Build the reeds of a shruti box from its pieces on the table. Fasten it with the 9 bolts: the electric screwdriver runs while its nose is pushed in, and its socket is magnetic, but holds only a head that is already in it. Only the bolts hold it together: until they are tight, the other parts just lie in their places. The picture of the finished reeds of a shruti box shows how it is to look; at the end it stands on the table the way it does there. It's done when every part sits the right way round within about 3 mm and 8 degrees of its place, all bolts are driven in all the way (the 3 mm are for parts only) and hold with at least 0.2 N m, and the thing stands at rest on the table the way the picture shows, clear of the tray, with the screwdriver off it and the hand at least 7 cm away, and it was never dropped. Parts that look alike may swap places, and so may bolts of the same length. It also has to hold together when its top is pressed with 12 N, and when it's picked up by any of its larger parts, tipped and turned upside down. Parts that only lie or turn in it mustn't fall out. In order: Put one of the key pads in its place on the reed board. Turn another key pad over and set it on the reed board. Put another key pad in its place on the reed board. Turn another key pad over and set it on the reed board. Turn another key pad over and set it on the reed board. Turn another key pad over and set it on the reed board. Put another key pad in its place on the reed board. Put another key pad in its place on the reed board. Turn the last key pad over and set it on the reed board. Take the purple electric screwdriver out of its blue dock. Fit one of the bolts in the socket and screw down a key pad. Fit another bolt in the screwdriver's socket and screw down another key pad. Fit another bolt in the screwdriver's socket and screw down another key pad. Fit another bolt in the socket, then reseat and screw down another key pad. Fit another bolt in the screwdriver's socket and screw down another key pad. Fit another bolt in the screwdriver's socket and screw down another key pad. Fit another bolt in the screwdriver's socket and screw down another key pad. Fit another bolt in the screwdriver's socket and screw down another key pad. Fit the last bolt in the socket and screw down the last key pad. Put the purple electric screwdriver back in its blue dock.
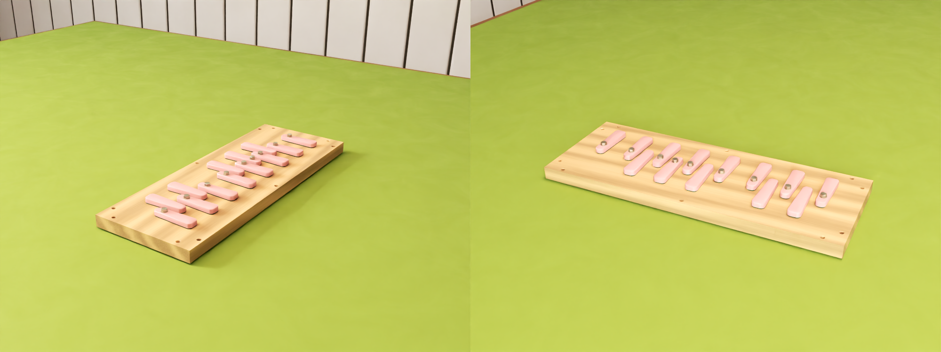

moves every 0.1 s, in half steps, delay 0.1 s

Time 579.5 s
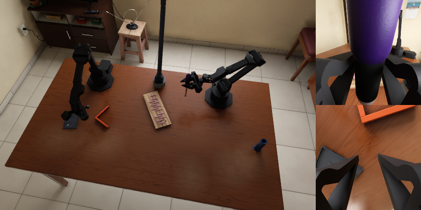C557 R378825438499600497566498425034 L540780479402496479479505598029

hold
hold
hold
hold
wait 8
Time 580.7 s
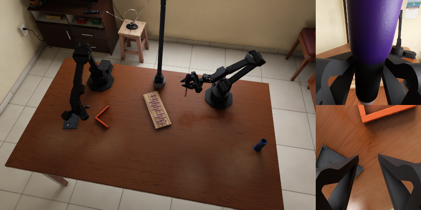C557 R378825438499600497567498426034 L540781479402496479479505598029

hold
hold
hold
hold
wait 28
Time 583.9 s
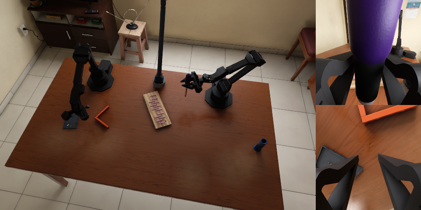C557 R378825438499600497567498426034 L540781479402496479479505598029

hold
hold
hold
hold
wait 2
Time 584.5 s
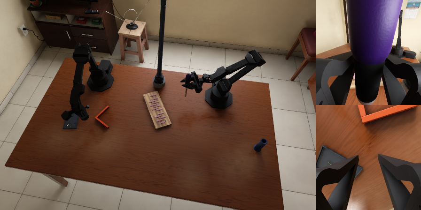C557 R378825438499600497567498426034 L540781479402496479479505598029

hold
hold
hold
hold
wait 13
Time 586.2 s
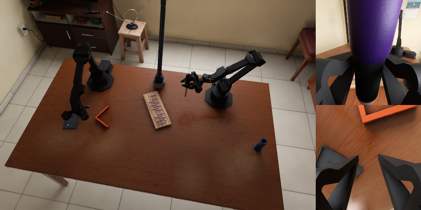C557 R378825438499600497567498426034 L540781479402496479479505598029

hold
hold
hold
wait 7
R507480490493494500500
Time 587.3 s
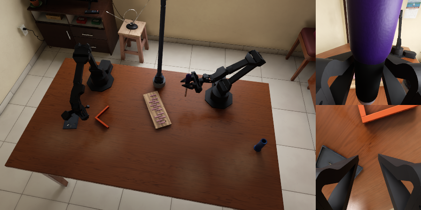C557 R378825438499600497567498426034 L540781479402496479479505598029

R515484479494488498500
R533486462493476495503
R561484440490458493500
R590482426488442492497
